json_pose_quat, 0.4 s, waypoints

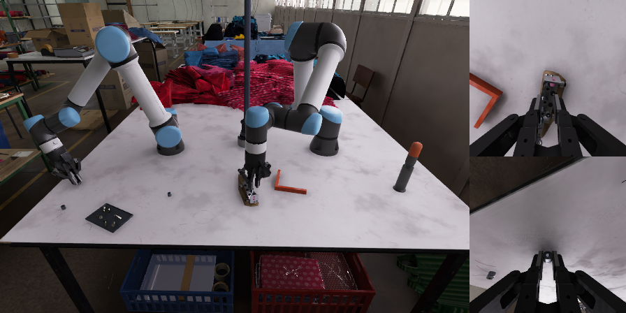R 380 -769 28, 16 39 -91, -93 37 0, 15. L 486 24 94, 0 -1 -100, 43 -91 1, 19. Camera 1267 -17 686, -85 -3 -52, -3 100 -1
{"right": {"position": [0.380, -0.769, 0.028], "rotation": [0.180, -0.548, 0.808, 0.120], "gripper": 0.015}, "left": {"position": [0.486, 0.024, 0.094], "rotation": [0.004, 0.976, 0.218, -0.002], "gripper": 0.019}}

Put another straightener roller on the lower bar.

{"right": {"position": [0.381, -0.768, 0.037], "gripper": 0.013}, "left": {"position": [0.484, 0.039, 0.105], "gripper": 0.059}}
